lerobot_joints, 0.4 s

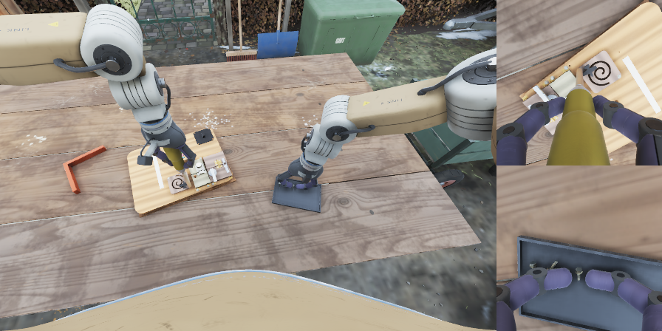R joints 87 13 -127 83 -45 2 -102, 399 -147 3, 1 12 -99, -11 -99 -12, 12, tips 0 -15 130, 0 13 130. L joints 95 22 -98 98 -83 2 65, 393 182 153, 1 0 -100, 19 98 0, 22, tips 0 20 145, 0 -19 146. Torso joints 514. Base. Head 0 57. Camera 92 0 609, 54 0 -84, 0 -100 0
{"right_j1.pos": 87.0, "right_j2.pos": 12.7, "right_j3.pos": -126.6, "right_j4.pos": 82.6, "right_j5.pos": -45.4, "right_j6.pos": 1.9, "right_j7.pos": -102.3, "right_grip.pos": 9, "right_thumb_x.pos": 0.0, "right_thumb_y.pos": -14.9, "right_thumb_z.pos": 130.3, "right_index_x.pos": 0.0, "right_index_y.pos": 13.4, "right_index_z.pos": 130.2, "left_j1.pos": 95.2, "left_j2.pos": 22.3, "left_j3.pos": -98.0, "left_j4.pos": 98.1, "left_j5.pos": -82.5, "left_j6.pos": 1.7, "left_j7.pos": 64.8, "left_grip.pos": 17, "left_thumb_x.pos": 0.0, "left_thumb_y.pos": 19.6, "left_thumb_z.pos": 145.2, "left_index_x.pos": 0.0, "left_index_y.pos": -18.9, "left_index_z.pos": 146.3, "t1.pos": 513.5, "forward.pos": 0.0, "left.pos": 0.0, "turn_left.pos": 0.0, "pan.pos": -0.1, "tilt.pos": 57.0}

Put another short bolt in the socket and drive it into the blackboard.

{"right_j1.pos": 87.0, "right_j2.pos": 12.7, "right_j3.pos": -126.6, "right_j4.pos": 82.6, "right_j5.pos": -45.4, "right_j6.pos": 1.9, "right_j7.pos": -102.3, "right_grip.pos": 8, "right_thumb_x.pos": 0.0, "right_thumb_y.pos": -12.9, "right_thumb_z.pos": 130.3, "right_index_x.pos": 0.0, "right_index_y.pos": 11.6, "right_index_z.pos": 130.4, "left_j1.pos": 95.2, "left_j2.pos": 22.2, "left_j3.pos": -98.0, "left_j4.pos": 98.2, "left_j5.pos": -82.6, "left_j6.pos": 1.6, "left_j7.pos": 64.9, "left_grip.pos": 5, "left_thumb_x.pos": 0.0, "left_thumb_y.pos": -10.6, "left_thumb_z.pos": 129.8, "left_index_x.pos": 0.0, "left_index_y.pos": 24.9, "left_index_z.pos": 118.7, "t1.pos": 513.5, "forward.pos": 0.0, "left.pos": -0.2, "turn_left.pos": 0.0, "pan.pos": -0.1, "tilt.pos": 57.0}
